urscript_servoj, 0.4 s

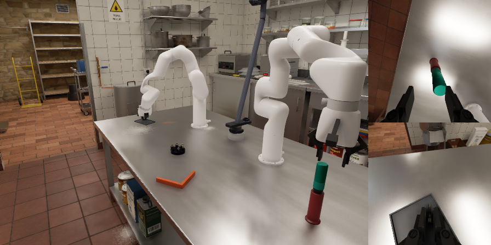R joints -25 18 -13 138 -86 34 142, 358 -679 32, -13 -67 -73, -98 19 0, 13. L joints 2 0 -61 112 1 68 -39, 303 737 254, 0 0 -100, 34 -94 0, 56. Camera 1022 1076 584, -48 -82 -31, -86 51 -2
servoj([-0.4404, 0.3102, -0.2321, 2.4085, -1.4958, 0.5925, 2.4754]) # right
rq_move(216) # right
servoj([0.0357, 0.0068, -1.0704, 1.9614, 0.0102, 1.1805, -0.6889]) # left
rq_move(93) # left

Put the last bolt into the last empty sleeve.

servoj([-0.4340, 0.1988, -0.2178, 2.4407, -1.3628, 0.6317, 2.2891]) # right
rq_move(255) # right
